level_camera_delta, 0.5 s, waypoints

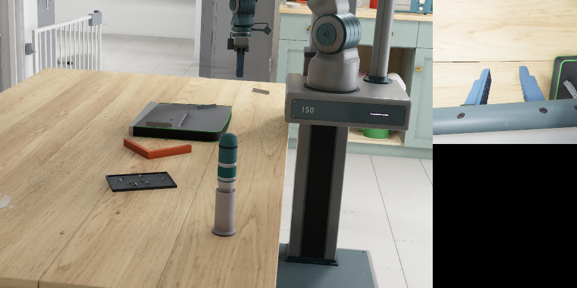R 98 470 2348, 1 99 -12, 1 -12 -99, 40. Base. Camera 581, 1 29 96, 100 -4 0

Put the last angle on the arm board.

R583537682509564495500 B500500500
